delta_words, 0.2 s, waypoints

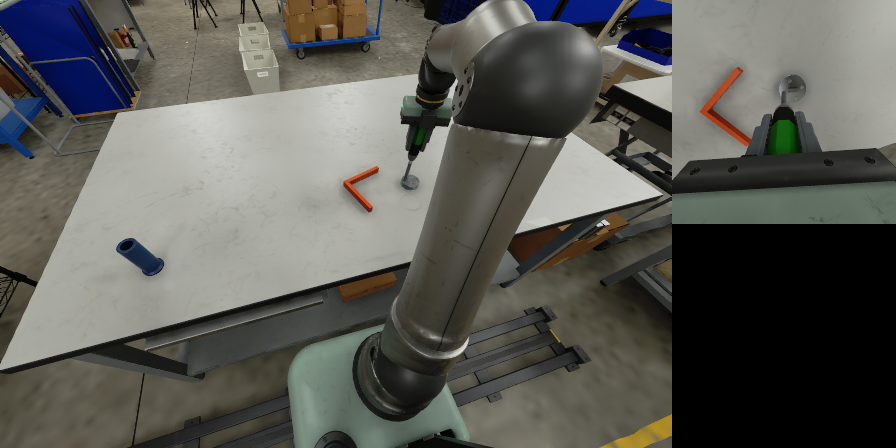R 213 404 567, 0 100 2, 99 0 -11, 27. Base. Camera 550, 0 80 60, 100 0 0

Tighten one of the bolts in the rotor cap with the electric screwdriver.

R down 1 tipaway 0 close 27
